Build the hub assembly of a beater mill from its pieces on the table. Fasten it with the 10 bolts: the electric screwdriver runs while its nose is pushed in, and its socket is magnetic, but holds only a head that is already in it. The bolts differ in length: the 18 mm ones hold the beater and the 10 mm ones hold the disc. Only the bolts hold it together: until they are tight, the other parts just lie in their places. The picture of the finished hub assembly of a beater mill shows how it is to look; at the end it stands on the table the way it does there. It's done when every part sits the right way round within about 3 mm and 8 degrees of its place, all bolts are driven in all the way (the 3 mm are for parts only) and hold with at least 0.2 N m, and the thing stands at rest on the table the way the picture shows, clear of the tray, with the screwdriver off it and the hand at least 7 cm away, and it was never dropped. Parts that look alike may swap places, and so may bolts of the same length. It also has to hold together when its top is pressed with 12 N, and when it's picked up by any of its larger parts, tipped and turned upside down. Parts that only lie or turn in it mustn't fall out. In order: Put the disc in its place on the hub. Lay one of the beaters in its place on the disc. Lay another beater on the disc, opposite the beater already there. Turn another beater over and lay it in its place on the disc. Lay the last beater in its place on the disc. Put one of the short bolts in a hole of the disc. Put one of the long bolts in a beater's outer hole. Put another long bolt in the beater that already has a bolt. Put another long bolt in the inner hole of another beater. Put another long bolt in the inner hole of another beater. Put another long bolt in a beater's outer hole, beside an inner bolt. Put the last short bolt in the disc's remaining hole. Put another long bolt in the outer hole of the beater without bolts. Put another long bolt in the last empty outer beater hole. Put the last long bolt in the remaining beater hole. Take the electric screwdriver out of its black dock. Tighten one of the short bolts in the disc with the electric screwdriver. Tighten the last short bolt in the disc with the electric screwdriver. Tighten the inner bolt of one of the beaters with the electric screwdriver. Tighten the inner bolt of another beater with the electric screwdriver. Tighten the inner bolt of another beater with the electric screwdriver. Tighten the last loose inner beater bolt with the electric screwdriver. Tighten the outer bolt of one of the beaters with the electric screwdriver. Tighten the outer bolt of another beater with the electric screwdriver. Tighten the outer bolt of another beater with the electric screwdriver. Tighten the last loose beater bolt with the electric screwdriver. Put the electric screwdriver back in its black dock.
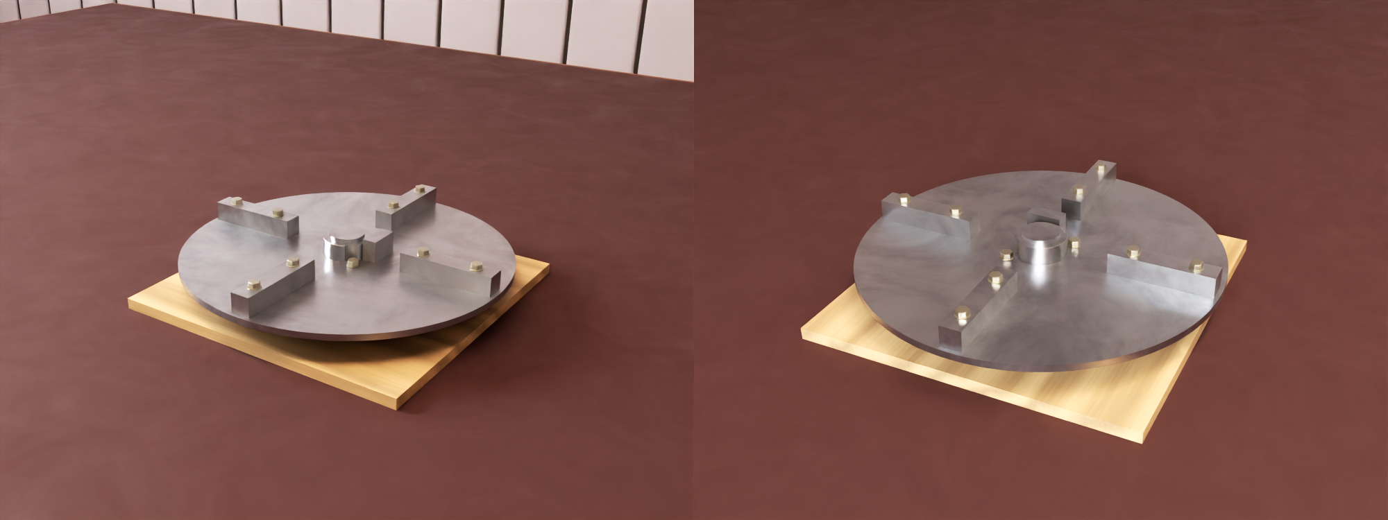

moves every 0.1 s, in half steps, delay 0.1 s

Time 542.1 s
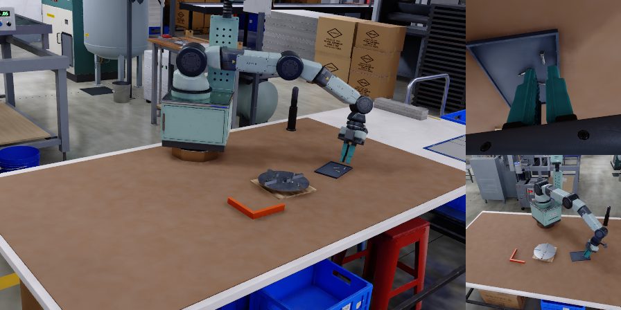C520 R624674729480593469584500446012e561585747

hold
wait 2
R500500500
hold
hold
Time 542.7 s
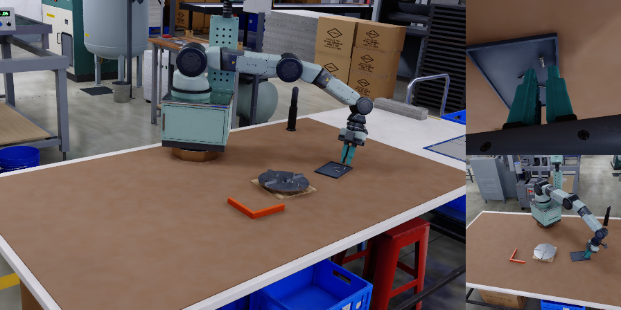C520 R624675729480593468584500446012e561587748

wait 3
R500502500
R502506500500502500497
R502510500500502498507
R500512500500502500500
R500510500500502500500
